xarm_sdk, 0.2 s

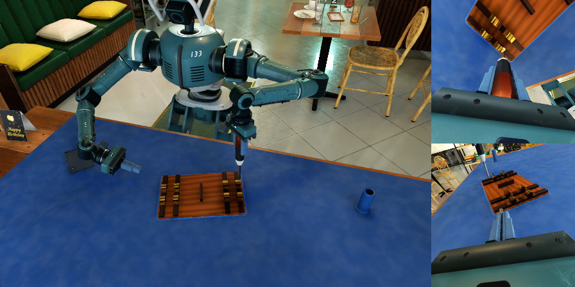R 490 -58 822, -8 95 -30, 100 10 3, 2. L 385 313 931, 0 0 -100, -63 -77 0, 31. Base. Camera 1201 518 1663, -72 -26 -64, -32 95 -3
right.set_servo_cartesian([489.8, -58.0, 822.0, 175.2, -72.3, 100.1])
right.set_gripper_position(12)
left.set_servo_cartesian([385.1, 312.7, 930.6, 180.0, -0.1, -39.4])
left.set_gripper_position(237)
base.move(0.0, 0.0, 0.0)

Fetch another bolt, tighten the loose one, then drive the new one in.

right.set_servo_cartesian([489.7, -58.1, 822.1, 175.1, -72.3, 100.2])
right.set_gripper_position(0)
left.set_servo_cartesian([385.3, 310.5, 944.8, 180.0, -0.2, -39.4])
left.set_gripper_position(0)
